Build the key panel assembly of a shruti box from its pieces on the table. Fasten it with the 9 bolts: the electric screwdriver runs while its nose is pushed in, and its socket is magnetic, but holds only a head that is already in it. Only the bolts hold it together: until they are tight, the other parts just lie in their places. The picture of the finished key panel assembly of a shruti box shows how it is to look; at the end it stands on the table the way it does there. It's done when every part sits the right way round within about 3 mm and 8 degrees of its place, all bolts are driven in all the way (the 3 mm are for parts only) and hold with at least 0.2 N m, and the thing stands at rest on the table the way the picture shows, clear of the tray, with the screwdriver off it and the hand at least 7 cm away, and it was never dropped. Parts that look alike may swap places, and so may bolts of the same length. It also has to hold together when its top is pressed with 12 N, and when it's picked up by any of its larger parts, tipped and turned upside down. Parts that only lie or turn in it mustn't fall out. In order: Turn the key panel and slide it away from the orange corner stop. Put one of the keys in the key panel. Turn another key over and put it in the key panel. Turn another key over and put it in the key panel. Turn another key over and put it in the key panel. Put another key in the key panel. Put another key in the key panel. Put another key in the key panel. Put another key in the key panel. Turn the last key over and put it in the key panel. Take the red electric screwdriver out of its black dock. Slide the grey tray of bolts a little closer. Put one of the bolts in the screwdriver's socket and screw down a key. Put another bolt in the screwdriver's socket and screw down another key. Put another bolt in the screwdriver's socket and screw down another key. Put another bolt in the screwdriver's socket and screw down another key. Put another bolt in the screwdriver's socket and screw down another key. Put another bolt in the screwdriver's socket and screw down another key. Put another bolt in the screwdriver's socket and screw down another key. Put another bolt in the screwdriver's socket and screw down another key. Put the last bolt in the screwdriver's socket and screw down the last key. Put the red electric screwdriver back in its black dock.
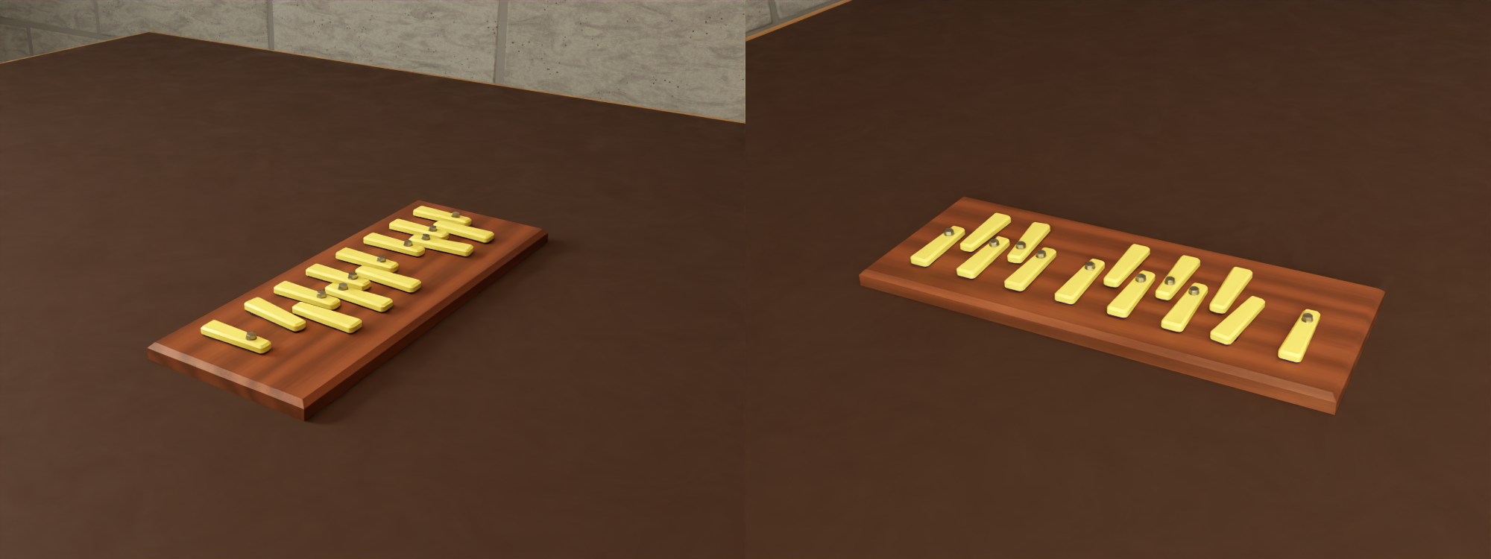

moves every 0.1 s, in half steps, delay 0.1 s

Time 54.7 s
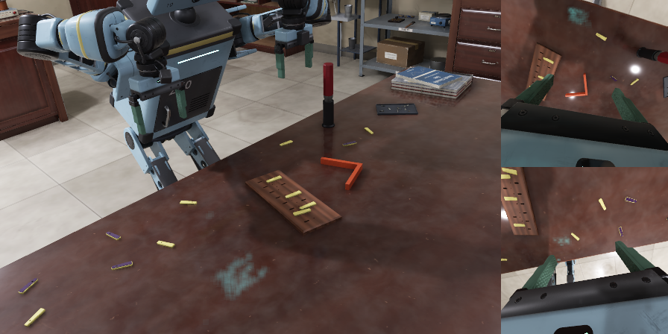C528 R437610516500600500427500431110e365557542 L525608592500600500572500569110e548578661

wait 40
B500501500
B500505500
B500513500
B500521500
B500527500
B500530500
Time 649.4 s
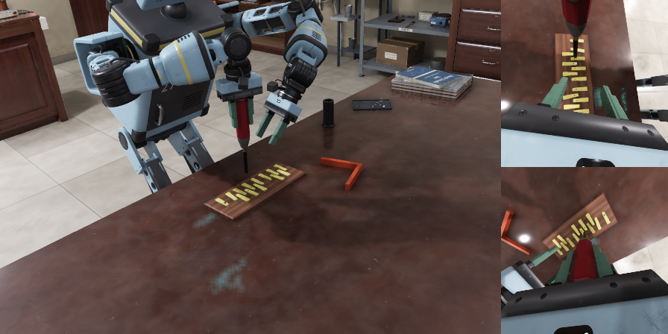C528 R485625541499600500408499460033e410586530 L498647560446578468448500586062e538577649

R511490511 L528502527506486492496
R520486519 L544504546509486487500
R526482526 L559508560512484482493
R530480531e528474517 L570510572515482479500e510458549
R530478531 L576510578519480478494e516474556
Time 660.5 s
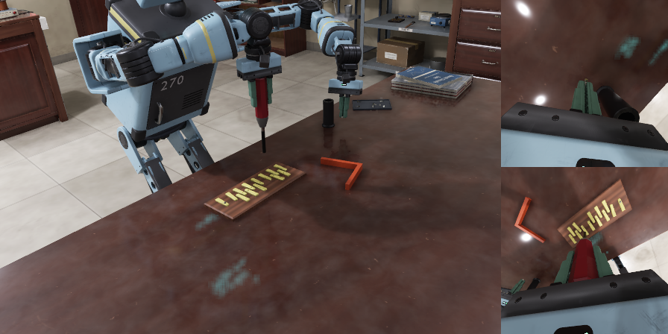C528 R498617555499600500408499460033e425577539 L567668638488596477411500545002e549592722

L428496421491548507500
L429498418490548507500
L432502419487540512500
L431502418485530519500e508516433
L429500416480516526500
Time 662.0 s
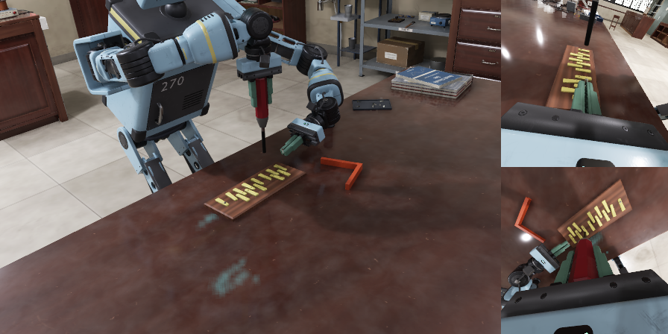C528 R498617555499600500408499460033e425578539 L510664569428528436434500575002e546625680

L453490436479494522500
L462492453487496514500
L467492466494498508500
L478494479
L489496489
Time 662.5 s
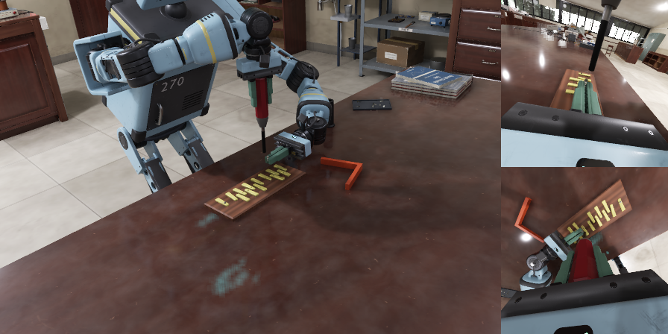C528 R498617555499600500408499460033e425578539 L499661555428507431431499572002e536638668

hold
L500500500
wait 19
R500500500
R501504498
R503508495
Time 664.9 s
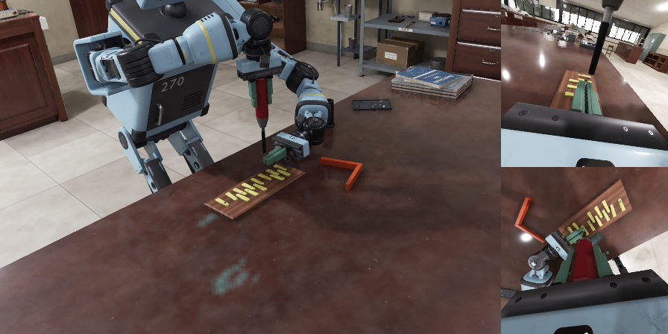C528 R498617554499600500408499460033e425578539 L498661554428507431431499572002e535638667

R503512495
R503514497 L500498500
R502514499
R500512500
R498516501 L498496501498500501500
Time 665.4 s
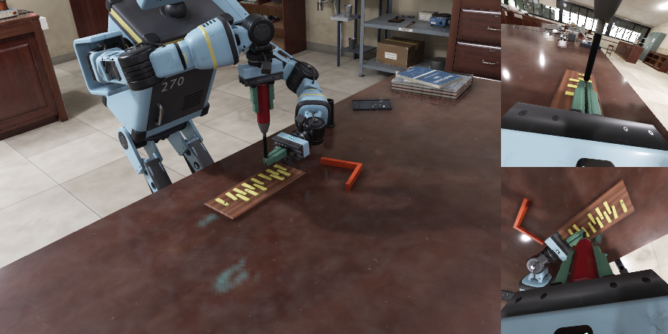C528 R499621554499600500408499460033e425580539 L498662554428508431431499572003e536638667

R498514501 L498496499498500501508
R498512501
R500506500
R500502500
R501498502 L500492500
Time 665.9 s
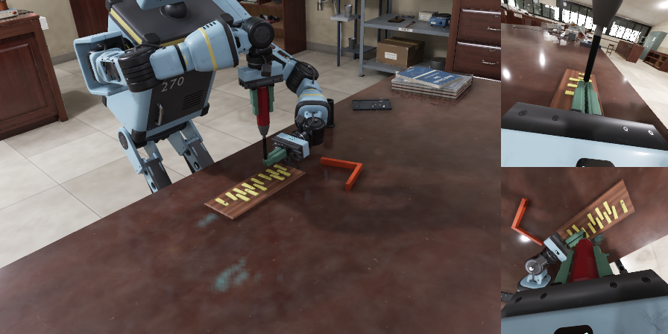C528 R499622553499600500408499460033e425581538 L498662554428508431431500572003e535638667

R501496502
R500496500
hold
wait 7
R501496502
R500492500
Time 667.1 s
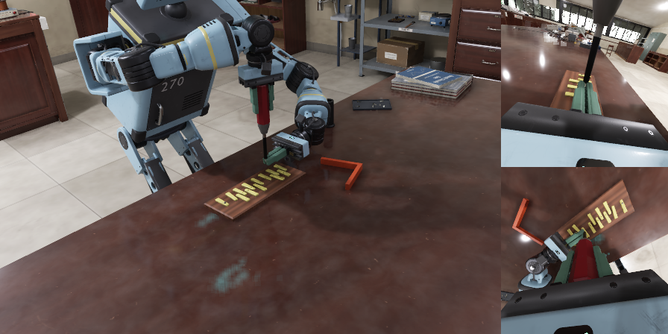C528 R499621553499600500408499460033e425580538 L498661554428508431431500572002e535638667

R500490500
R500492500
R501492502
hold
hold
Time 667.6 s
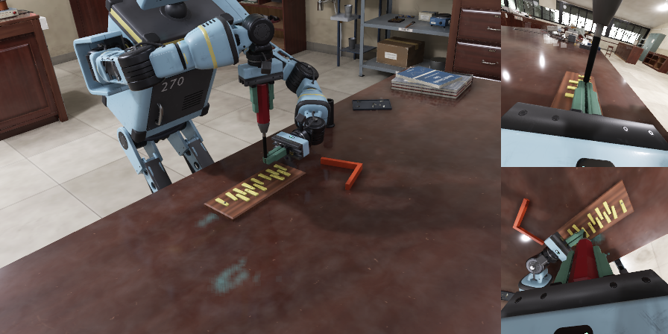C528 R499620553499600500408499460033e425580539 L498660554428507431431500572002e535638667

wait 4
R500496500
hold
R500498500
R500500500
R500502500
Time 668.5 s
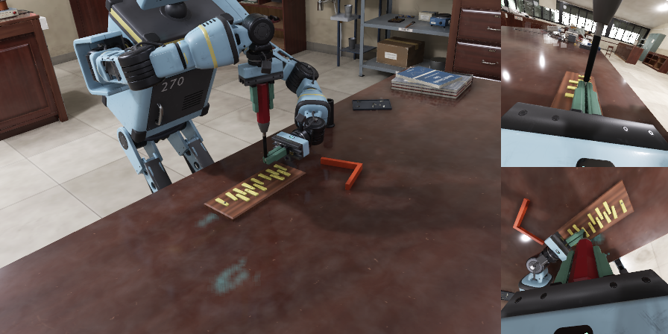C528 R499620553499600500408499460033e425580539 L498660554428507431431500572002e535638667

R498504501
R498504501
hold
hold
hold
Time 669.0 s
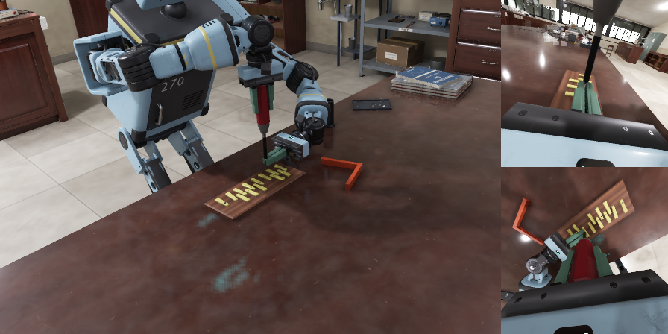C528 R499621553499600500408499460033e425580538 L498661554428508431431499572002e535638667

R500500500
hold
hold
hold
hold
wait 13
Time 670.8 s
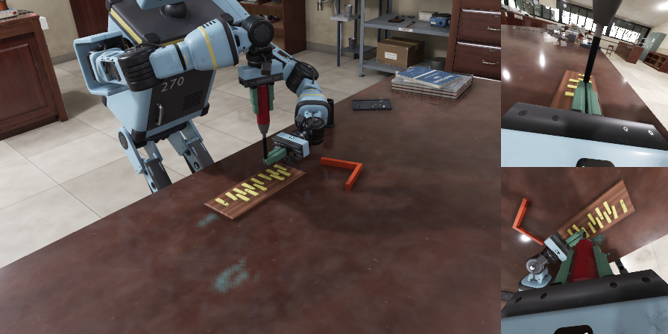C528 R499621553499600500408499460033e425580538 L498661554428508431431500572002e535638667

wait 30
L500498500500500500514
hold
L500498500498500501513
L501504504
R497498497 L502504506500500500514
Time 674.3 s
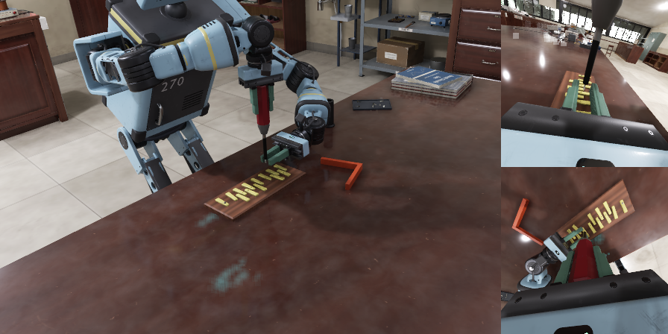C528 R499622553499600500408499460033e425581538 L498661554428508431431500572021e535638667

R489500489 L506506507
R478502481 L505508505503500497517
R467506470 L497512497510498491500
R460508461 L486514487514498484517
R455508457 L473520472523498477500
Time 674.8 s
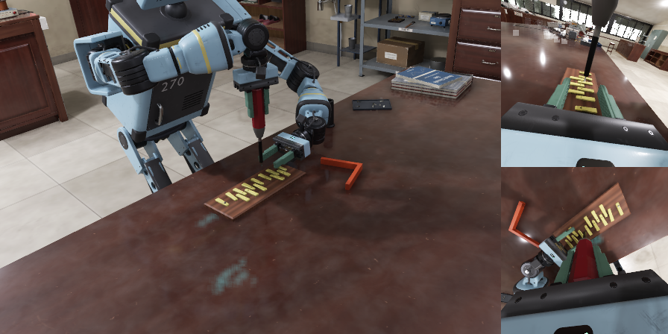C528 R494623549499600500408499460033e420582535 L498663555428512431431499572052e537637667

R453506459 L462522461529498471514
R454508461 L455524457532498466500
R457512464 L453526459534496466508
R468518474 L461524465529496471500
R481520483 L472522473524498475503
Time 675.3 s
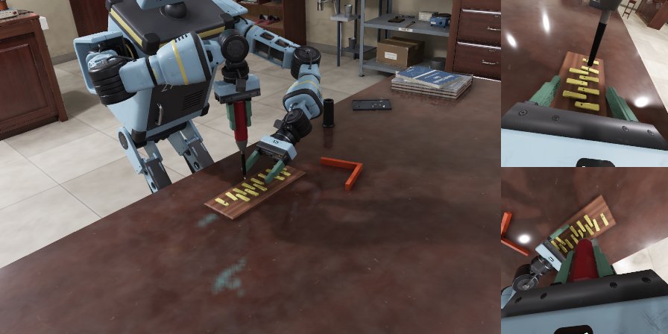C528 R482626538499600500408499460033e407585529 L488669545438547438429499570087e537617650

R492520492 L483522482518498483500e467444443
R498518499 L490518488509498489500
R500514500 L496518495505500495500
R500508500 L498514501
L499510502
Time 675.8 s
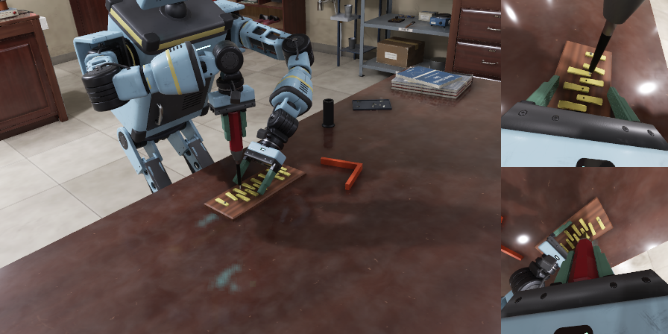C528 R479632536499600500408499460033e404588527 L483675540447564444428500569090e530606638

L498506501
hold
hold
hold
hold
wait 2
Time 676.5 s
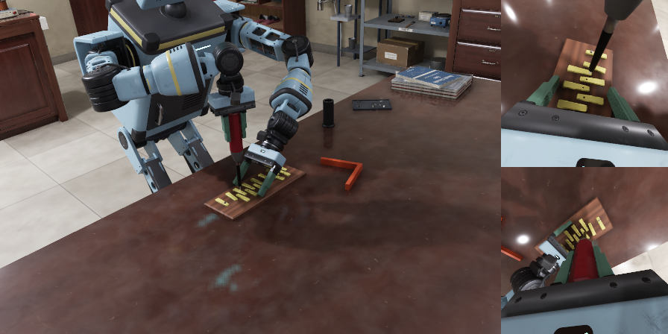C528 R479632536499600500408499460033e404588527 L483676540446564444428500569090e530607638

hold
hold
hold
hold
hold
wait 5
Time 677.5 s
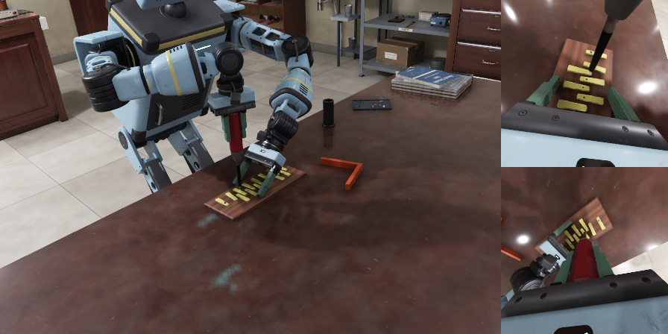C528 R479632536499600500408499460033e404588527 L483676540446564444428500569090e530607638

R502500499
R502502501
R505506505
R508508506
R507508504
R504506501
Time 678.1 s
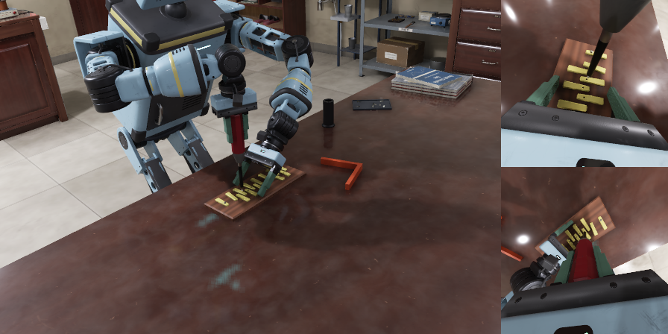C528 R481634537499600500408499460033e405589528 L483676540446564444428500569090e530607638

R502506501
R501504502
R500502500
hold
R500502500
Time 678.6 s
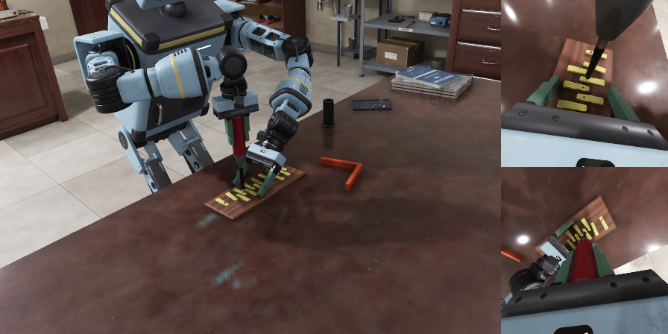C528 R481635537499600500408499460033e406589528 L483676540446564444428500569090e530607638

hold
hold
hold
R500500500
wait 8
Re504538501
hold
R500500500
hold
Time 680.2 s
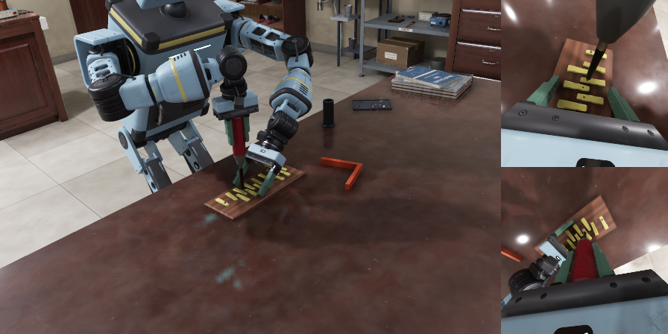C528 R481636537499600500408499460033e406594528 L483676540446564444428500569090e530607638

hold
hold
R499498498
R498500499
R499502498
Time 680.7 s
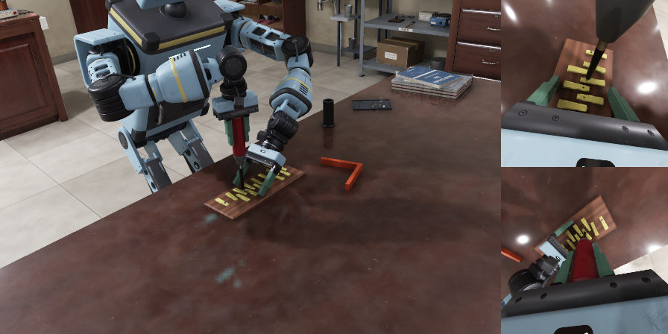C528 R481636537499600500408499460033e406594528 L483676540446564444428500569090e530607638

hold
R502500499
R502502499
R504502501
R503500503
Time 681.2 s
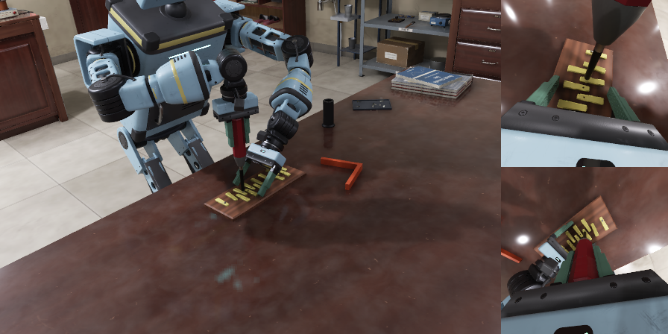C528 R481637537499600500408499460033e406595528 L483676540446564444428500569090e530607638

R501500504
R499502502
R497502503
R496504501
R496502499
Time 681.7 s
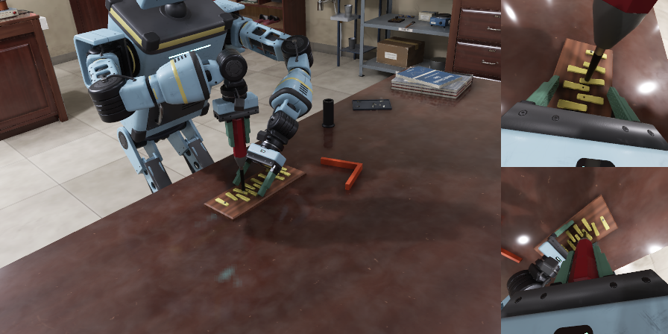C528 R481637537500600499408499460033e406595528 L483676540447564444428500569090e530607638

R498502499
R499502498
R501500498
hold
hold
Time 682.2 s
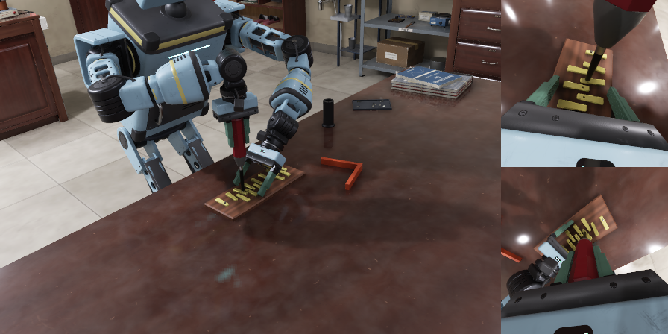C528 R481637537499600500408499460033e406595528 L483676540446564444428500569090e530607638

hold
hold
R500498500
hold
R500500500
hold
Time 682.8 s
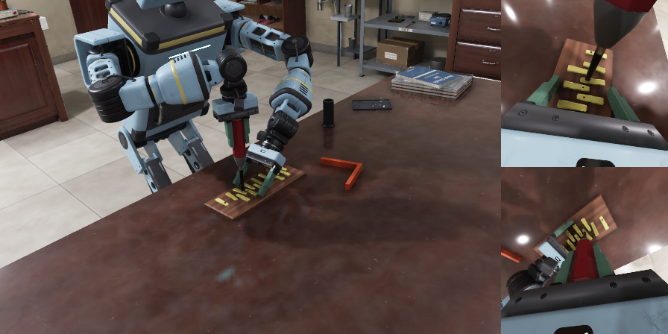C528 R481637537499600500408499460033e406595528 L483676540446564444428500569090e530607638

hold
hold
hold
hold
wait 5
Re507536504
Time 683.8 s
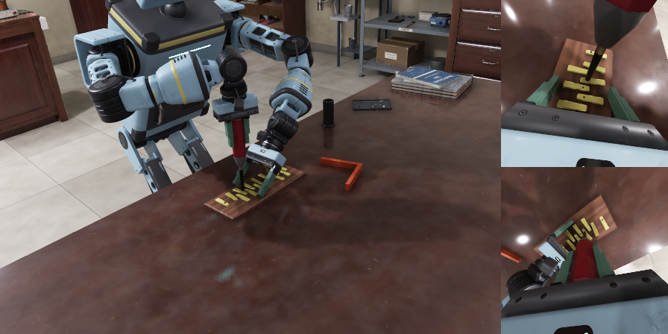C528 R481637537499600500408499460033e406595528 L483676540446564444428500569090e530607638

hold
R500502500
R500500500
hold
hold
R501500498
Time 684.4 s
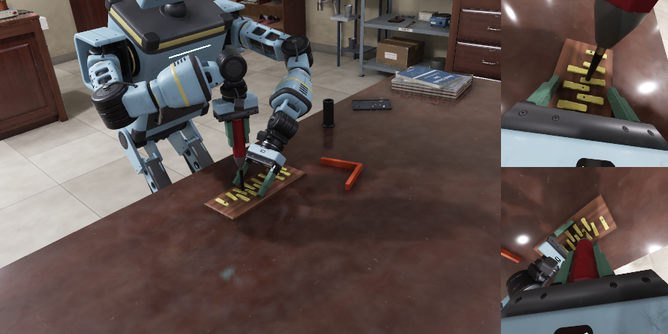C528 R481637537499600500408499460033e407599528 L483676540446564444428500569090e530607638

R501498498
R501498498
hold
R499500498
hold
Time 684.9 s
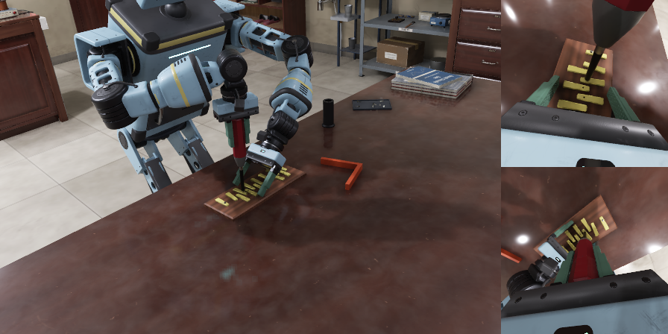C528 R481637537499600500408499460033e407599528 L483676540446564444428500569090e530607638

R500500500
R501500502
hold
hold
hold
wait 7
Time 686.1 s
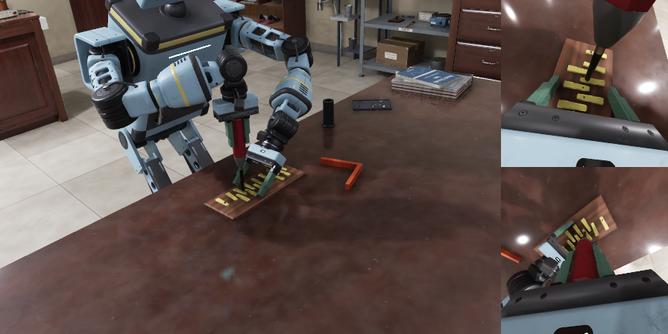C528 R481637537499600500408499460033e407599528 L483676540446564444428500569090e530607638

R498500501
hold
R498500501
R498500499
R499500498
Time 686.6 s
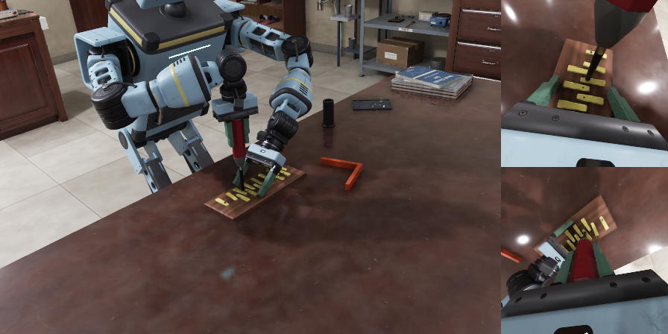C528 R481637537499600500408499460033e407599528 L483676540446564444428500569090e530607638

R501500498
R504500499
R504500499
R504498501
R503498503
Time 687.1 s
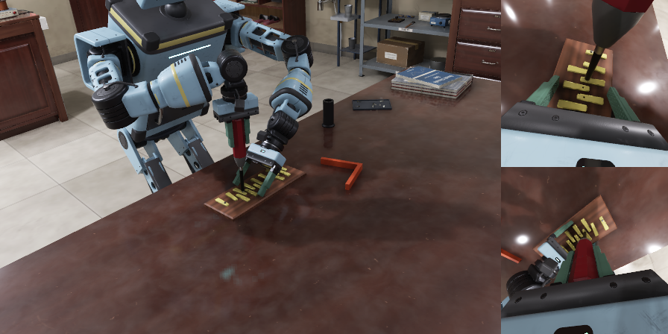C528 R481637537499600500408499460033e407599529 L483676540446564444428500569090e530607638

R501498504
R499500504
R497500503
R496500501
R496500499
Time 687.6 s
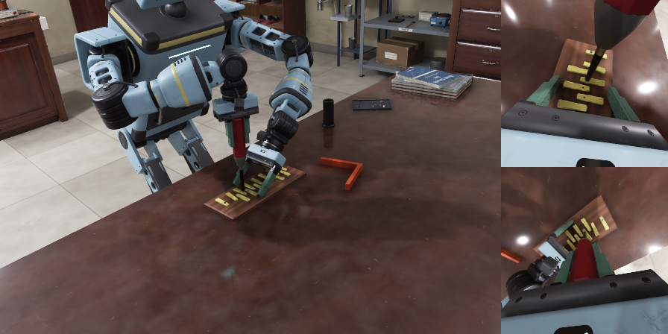C528 R481637538499600499408499460033e407599528 L483676540446564444428500569090e530607638

R497500497
R499500496
R501500496
R503500497
R506500498
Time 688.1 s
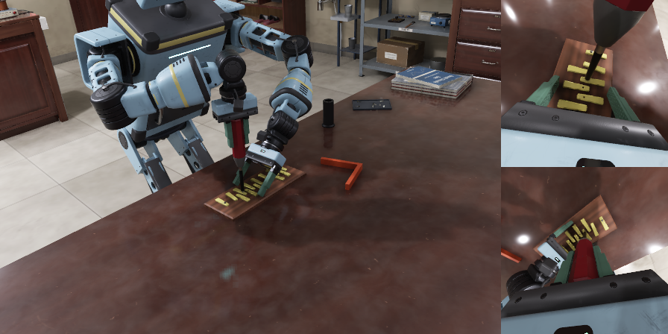C528 R481637537499600500408500460033e406600528 L483676540446564444428500569090e530607638

R506500500
R505500503
R502500506
hold
R499500502
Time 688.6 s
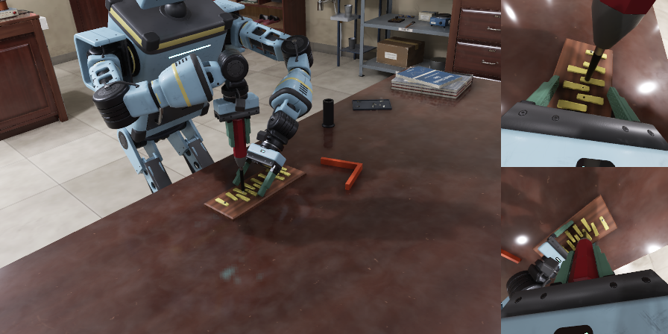C528 R481637537498600499408498460033e408599529 L483676540446564444428500569090e530607638

R498500501
R498500499
hold
hold
hold
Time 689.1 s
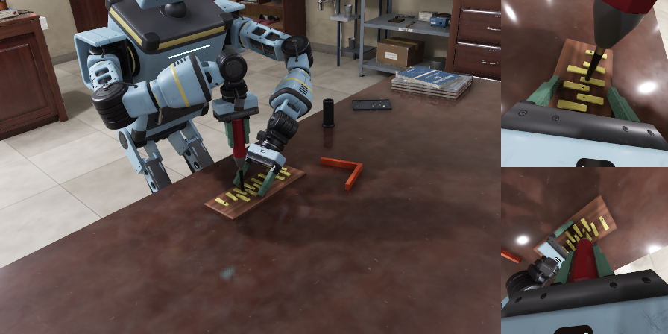C528 R481637537499600499408499460033e407599528 L483676540446564444428500569090e530607638

hold
hold
Re502514501
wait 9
R500502500
R500504500
R500508500
